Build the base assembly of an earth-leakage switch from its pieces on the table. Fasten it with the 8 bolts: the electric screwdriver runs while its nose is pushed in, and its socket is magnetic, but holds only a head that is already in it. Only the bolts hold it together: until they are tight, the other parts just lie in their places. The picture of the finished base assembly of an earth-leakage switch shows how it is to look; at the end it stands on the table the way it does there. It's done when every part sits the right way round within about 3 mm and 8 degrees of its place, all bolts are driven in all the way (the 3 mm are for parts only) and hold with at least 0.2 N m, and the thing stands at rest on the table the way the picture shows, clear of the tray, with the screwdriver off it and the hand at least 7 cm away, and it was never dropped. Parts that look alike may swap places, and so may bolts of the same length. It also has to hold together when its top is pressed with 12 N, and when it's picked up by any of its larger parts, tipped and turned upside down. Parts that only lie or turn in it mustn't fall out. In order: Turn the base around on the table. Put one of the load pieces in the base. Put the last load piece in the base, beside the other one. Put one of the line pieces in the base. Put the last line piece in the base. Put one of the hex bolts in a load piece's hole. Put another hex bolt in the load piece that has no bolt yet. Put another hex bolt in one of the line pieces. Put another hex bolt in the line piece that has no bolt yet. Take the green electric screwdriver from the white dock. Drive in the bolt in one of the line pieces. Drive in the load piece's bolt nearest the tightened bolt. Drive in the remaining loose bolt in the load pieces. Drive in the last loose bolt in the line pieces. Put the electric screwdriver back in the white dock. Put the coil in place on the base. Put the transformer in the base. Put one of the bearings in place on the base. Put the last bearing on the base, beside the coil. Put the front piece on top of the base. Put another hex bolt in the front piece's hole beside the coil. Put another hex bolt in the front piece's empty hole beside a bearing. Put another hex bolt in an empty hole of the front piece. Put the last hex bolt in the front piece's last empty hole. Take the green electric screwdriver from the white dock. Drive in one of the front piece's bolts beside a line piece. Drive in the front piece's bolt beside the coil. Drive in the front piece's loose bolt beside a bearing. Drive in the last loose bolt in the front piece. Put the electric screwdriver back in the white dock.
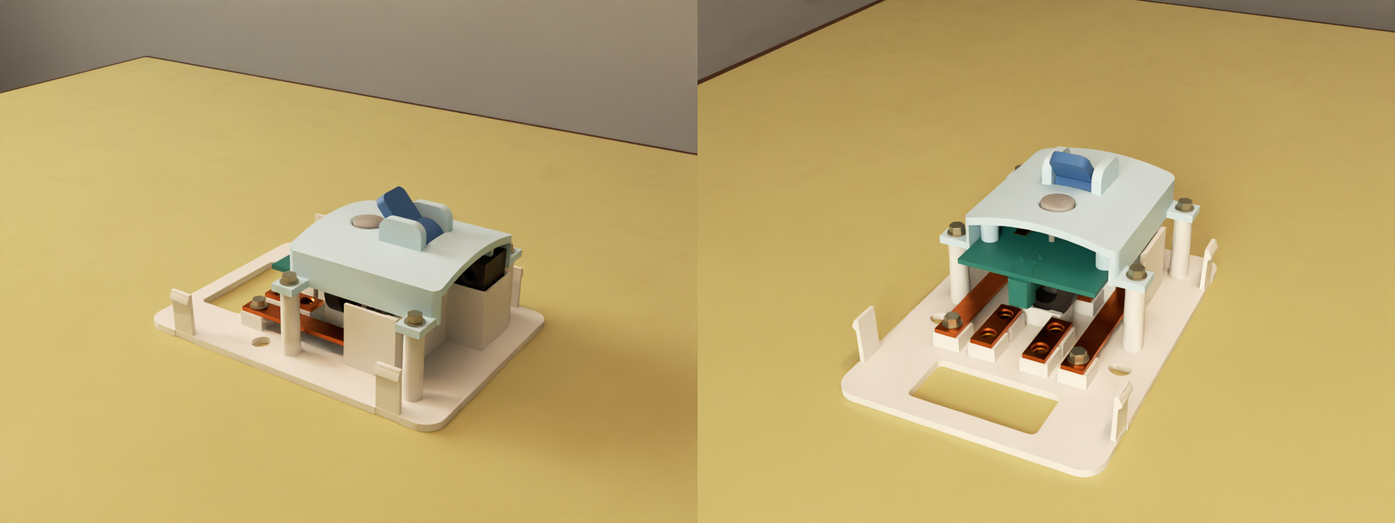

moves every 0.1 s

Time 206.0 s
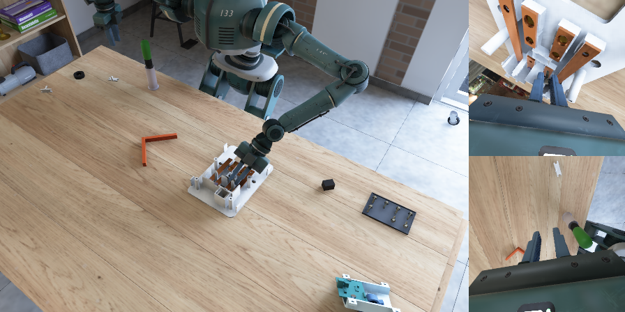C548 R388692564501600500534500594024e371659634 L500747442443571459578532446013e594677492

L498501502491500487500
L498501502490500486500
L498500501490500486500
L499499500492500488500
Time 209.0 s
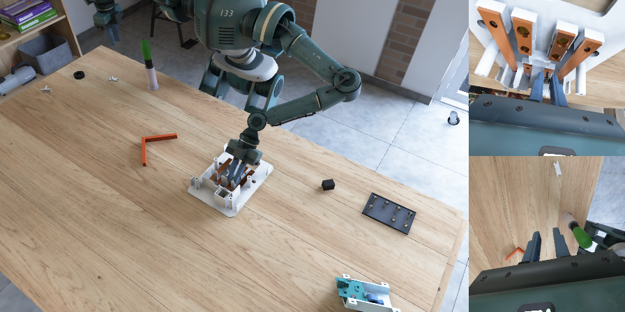C548 R388692564501600500534500594024e371659634 L499748443463575446583500444013e589681487

L500502500
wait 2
L500500500
hold
L500500500500500500514
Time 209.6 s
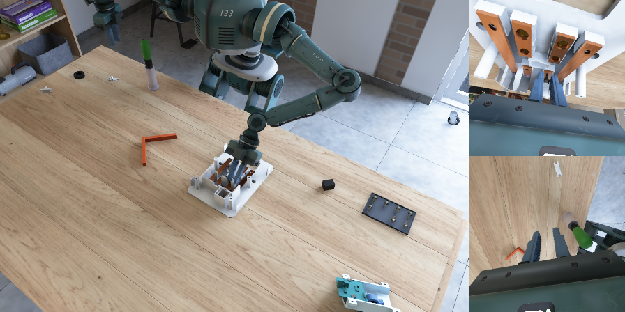C548 R388692564501600500534500594024e371659634 L499748443463575446583500444013e588681487

L500500500500500500506
hold
hold
hold
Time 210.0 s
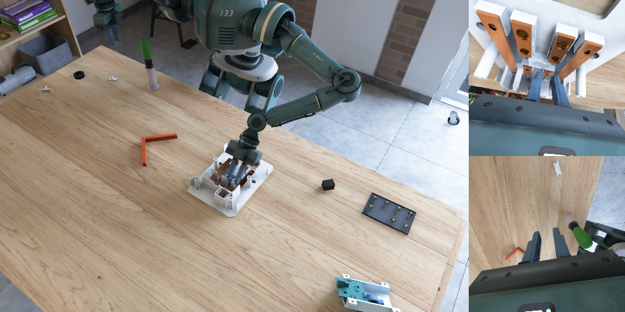C548 R388692564501600500534500594024e371659634 L499748443463575446583500444019e588681487

L500499501
L501497502
L502493503
L503489505
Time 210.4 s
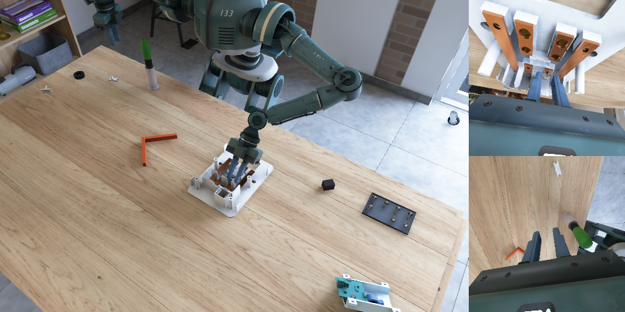C548 R388692564501600500534500594024e371659634 L500746444463575446583500444019e589681488

L505484507
L506481508
L506484507
L504489505
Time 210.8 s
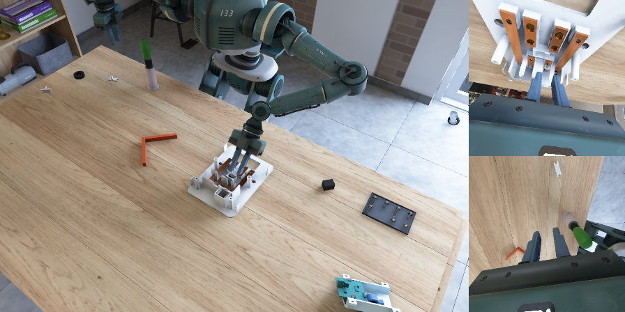C548 R388692564501600500534500594024e371659634 L502740447463575446583500444019e593677490

hold
hold
L500500500
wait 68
L500500500500500500503
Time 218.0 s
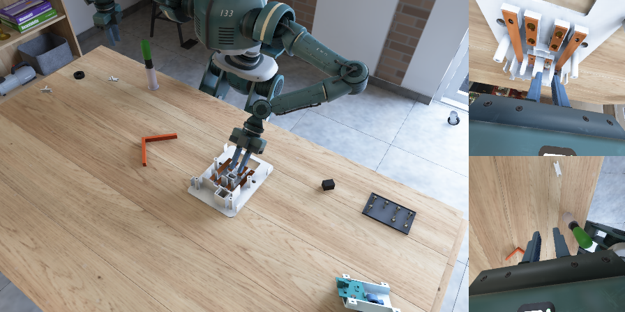C548 R388692564501600500534500594024e371659634 L502739447463575446583500444019e593677491

L503498500501498501500
L507496499502496503496
L514493498504492505500
L521491497506489508500
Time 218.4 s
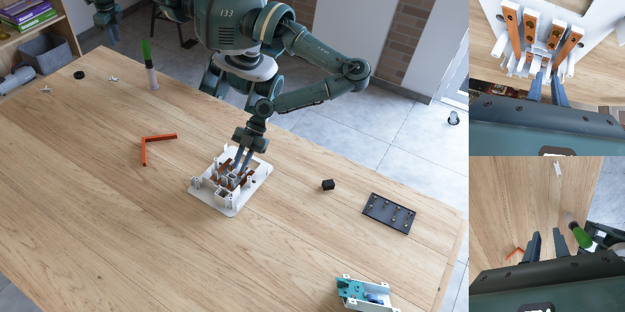C548 R388692564501600500534500594024e371659634 L505737447463575446586505449018e596675493

L529488495508485511500
L535486494510481513500
L539487494511479515500
L540489494511478515500
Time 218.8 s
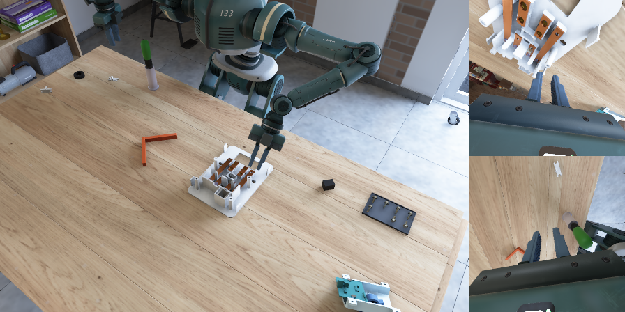C548 R388692564501600500534500594024e371659634 L519732445463576446593527475018e604666504

L541491493511478515500e516483531
L541493493511478515500
L541495493511477515500
L541497493511478515500
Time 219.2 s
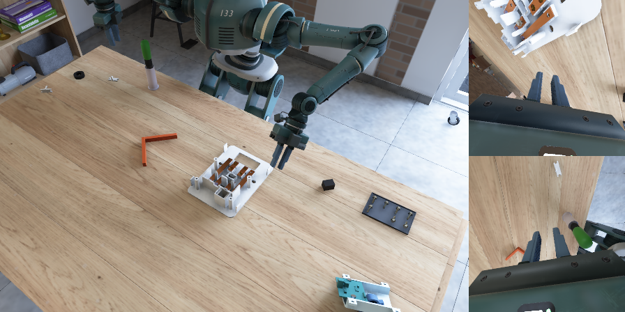C548 R388692564501600500534500594024e371659634 L537729442464576446587549511018e610659517

L541498493511478515500
L541499493511478515500
L541500494511478515500e504495518
L541501494511478515500
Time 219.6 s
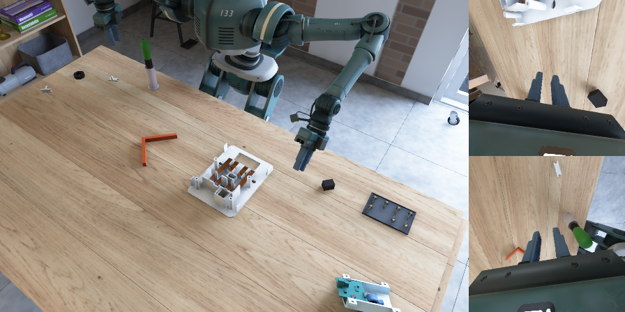C548 R388692564501600500534500594024e371659634 L554728440464577447565561545018e612654525

L540501494512478515500
L540501494512477515500
L541502494511477514500
L541503494511478514500
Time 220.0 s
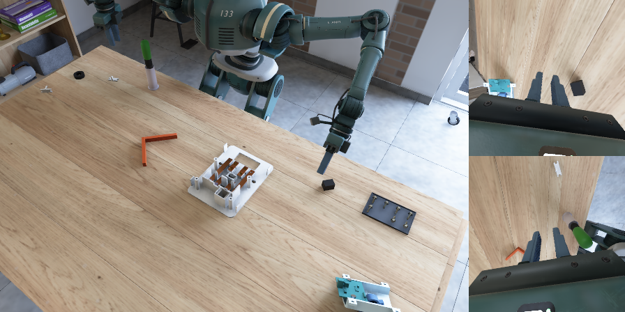C548 R388692564501600500534500594024e371659634 L572729437465578448531562572018e613655531

L541504493511478515500
L541504493511477515500
L540505494511477514500
L540506495511478514500e501510499
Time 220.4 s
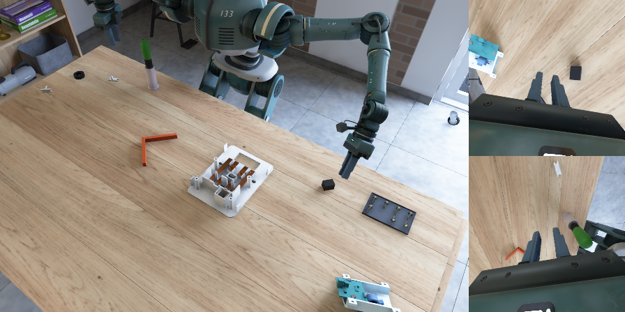C548 R388692564501600500534500594024e371659634 L589731435465578449491552585018e614658532

L540508494511478514500
L541509494511477514500
L541511494511477514500
L541513494511477514500
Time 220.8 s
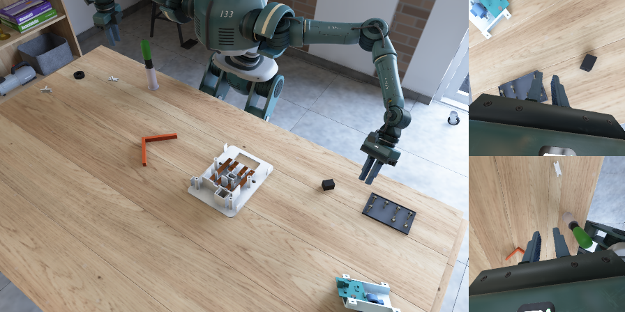C548 R388692564501600500534500594024e371659634 L606734432464579450454532583018e614663528

L540515494511478514500
L539516494510478513500
L533515494509481511500
L527513495507485509500
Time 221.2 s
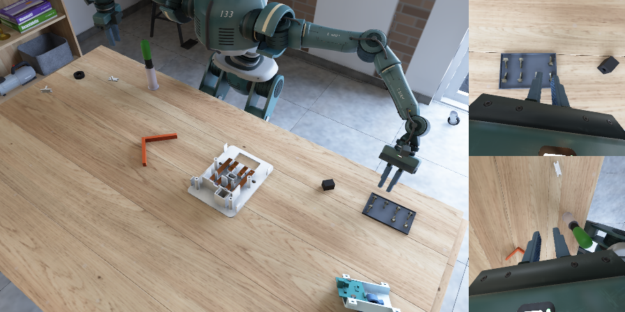C548 R388692564501600500534500594024e371659634 L622741430464579451426508567018e611668519

L519509497505489506500
L513506498503493503500
L506503499502497501500
hold
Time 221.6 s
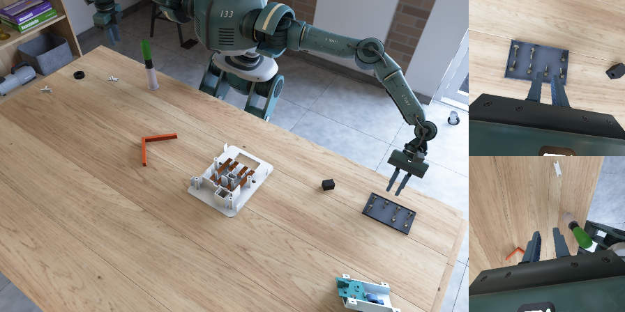C548 R388692564501600500534500594024e371659634 L628743429464580451419500559018e609670514

L501500500500500500500
hold
L500500500
hold
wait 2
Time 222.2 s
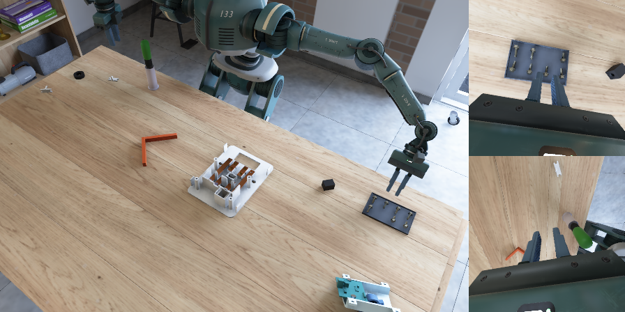C548 R388692564501600500534500594024e371659634 L628743429464580451419500559018e609670513

hold
L499502500
L498505498
L496509496
L495513494
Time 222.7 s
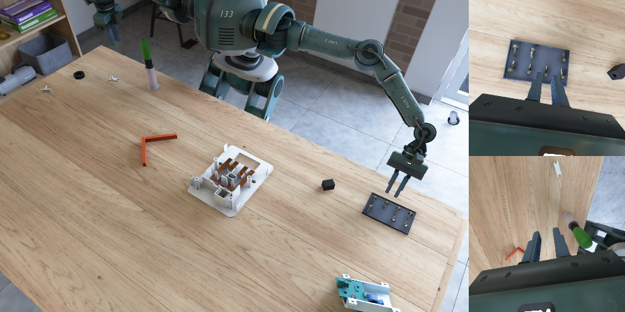C548 R388692564501600500534500594024e371659633 L627745428464580451419500559018e608671512

L495515494
L496514494
L497512495
L497510496
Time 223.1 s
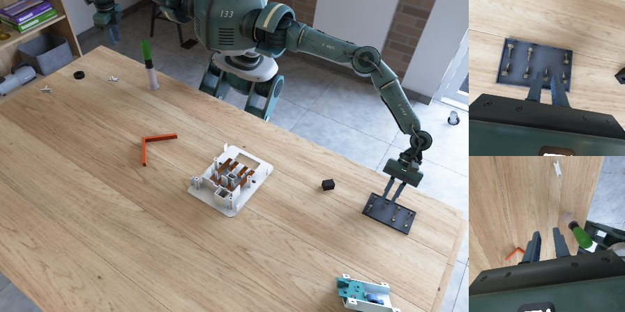C548 R388692564501600500534500594024e371659634 L625751426464580451419500559018e606673507

L498508497e492500487
L499505498
L499503499
hold
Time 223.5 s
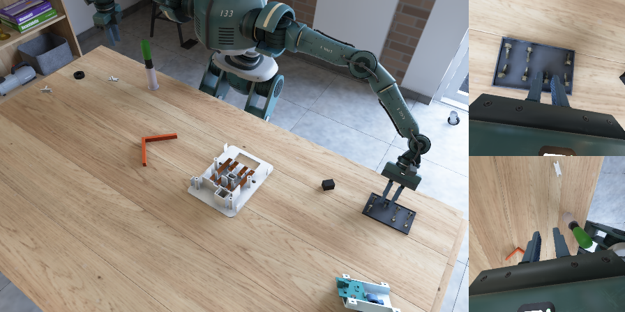C548 R388692564501600500534500594024e371659634 L625754425464579451419500559018e603673503

hold
L500501500500501500482
hold
L500501500
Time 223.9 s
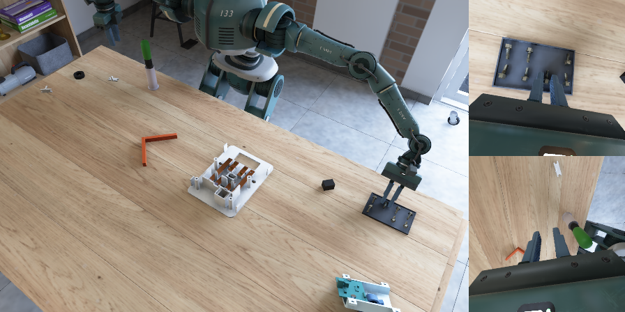C548 R388692564501600500534500594024e371659634 L625754425464579451420500559014e603673502

hold
hold
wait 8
L500500500
L500498500
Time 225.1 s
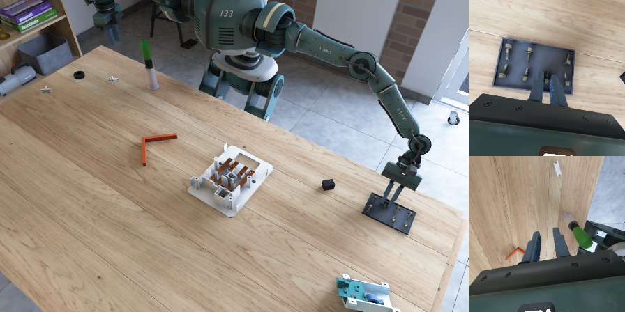C548 R388692564501600500534500594024e371659634 L625753425464580451420500559013e603673502

L499494500
L498487501
L494480502499503499500
L488473503497507497500
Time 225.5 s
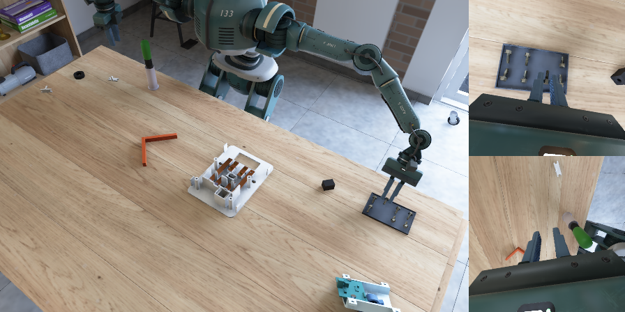C548 R388692564501600500534500594024e371659634 L623747425464579451421502562013e607672508

L478470503495512494500
L468471505492517491500
L460474506490521490500
L456479507489524489500
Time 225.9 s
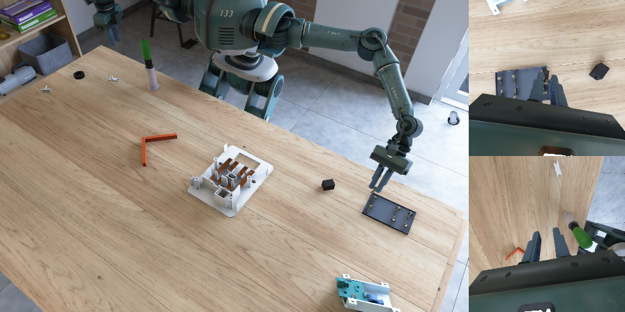C548 R388692564501600500534500594024e370659634 L609736428462579452441520578013e612666521

L453484508489525489500
L451488509489525489500
L451490510489525489500
L452492510488526489500
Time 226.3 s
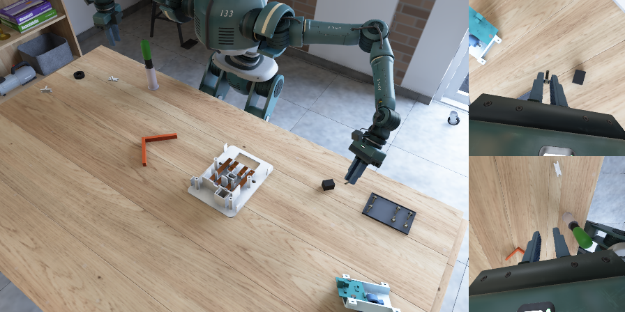C548 R388692564501600500534500594024e371659634 L589731431458578453478541589013e613662527

L452494510487525489500
L451495509487525489500
L451497509487525489500
L452497509487525489500
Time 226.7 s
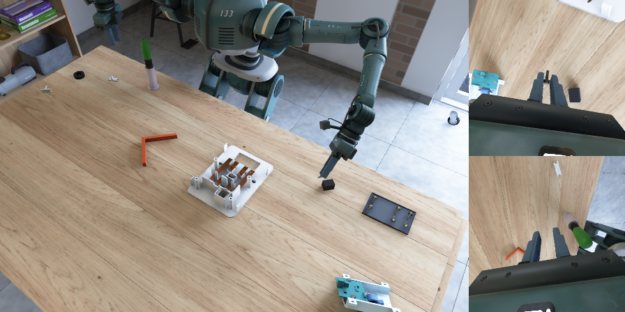C548 R388692564501600500534500594024e371659634 L568729435454576455518558579013e613660527

L452498509487524489500
L451498509486524489500
L452499509486524490500
L452499509486524490500
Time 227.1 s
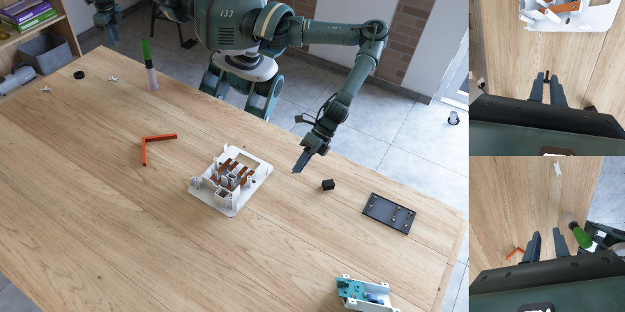C548 R388692564501600500534500594024e371659634 L548728439450575456552566554013e612660523

L453500509486524490500
L452502509486524490500
L453504509485524490500
L453505510484524490500
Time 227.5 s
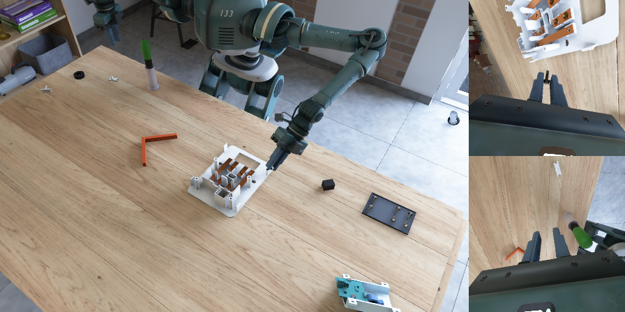C548 R388692564501600500534500594024e371659634 L528729442447574459575564516013e609662514

L453507510484524491500
L452509510484524491500
L452511509484523491500
L453514508484522491500
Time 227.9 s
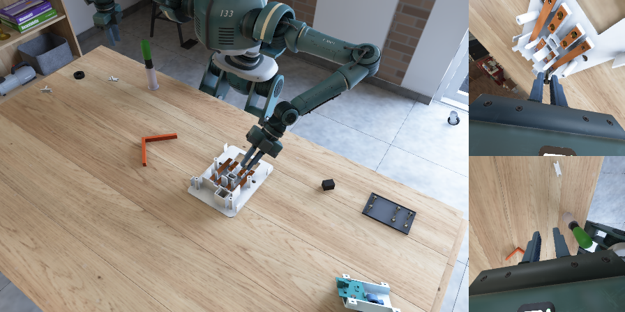C548 R388692564501600500534500594024e371659634 L507733446442572461582552475013e603668502

L458516508485520492500
L465519507488517493500
L475520505491513495500
L484519503494508497500e486509487
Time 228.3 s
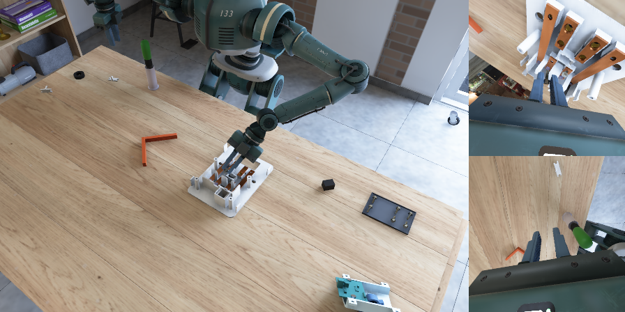C548 R388692564501600500534500594024e371659634 L494741448440571462577538449013e594676492

L492515502497504498500
L497509500
L500506500500500500500
L500502500
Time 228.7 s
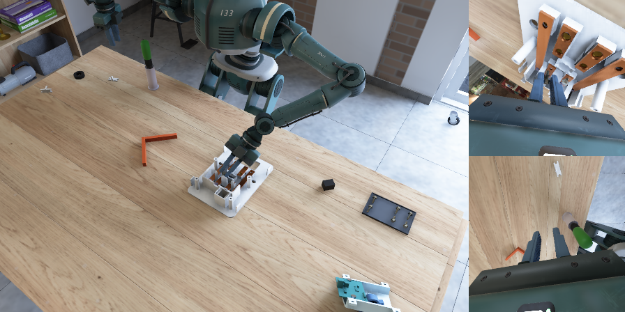C548 R388692564501600500534500594024e371659634 L492745449440571462576536447013e591678489

hold
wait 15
L500501500
L500502499
L499504499
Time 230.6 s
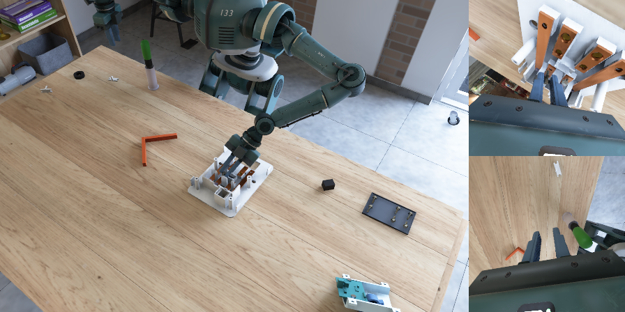C548 R388692564501600500534500594024e371659634 L492745448440571462576536447013e591678489

L499505498500499500500
L500505498
L501503499500499499500
L501502500498500496500
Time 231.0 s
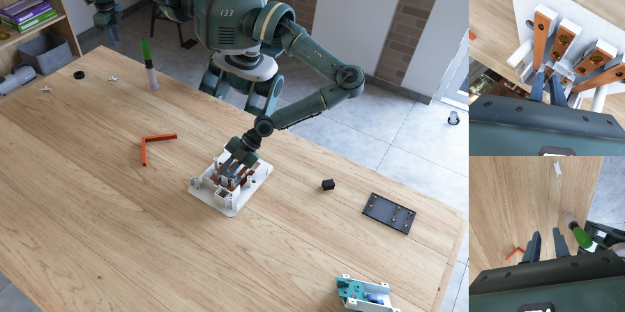C548 R388692564501600500534500594024e371659634 L492747448441571462577536448013e591679489

L500501500495500493500
L499501500492500489500
L498501501491500487500
L498500501490500486500
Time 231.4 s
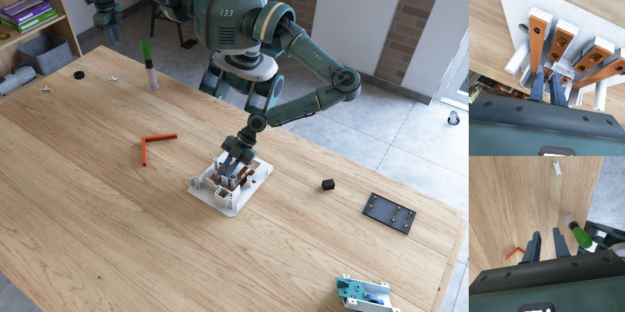C548 R388692564501600500534500594024e371659634 L492748448452575455581519445013e587681486

L498499501490500486500
L499499501492500489500
L499500501495500493500
hold
